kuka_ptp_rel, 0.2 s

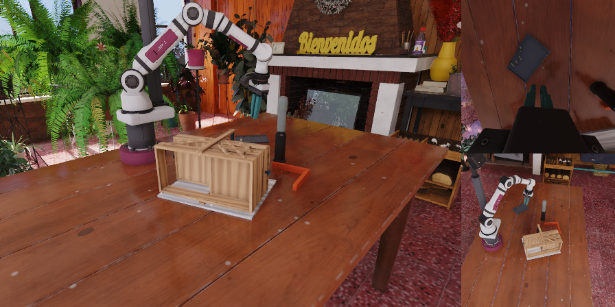R joints -55 40 82 -9 74 -51, 221 392 135, -19 3 -98, 96 -18 -20, 9. Camera 954 -446 395, -67 65 -36, 69 72 -1

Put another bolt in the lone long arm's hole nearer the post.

PTP_REL {A1 -6.24, A2 2.68, A3 -2.26, A4 -2.94, A5 -2.04, A6 -5.82}
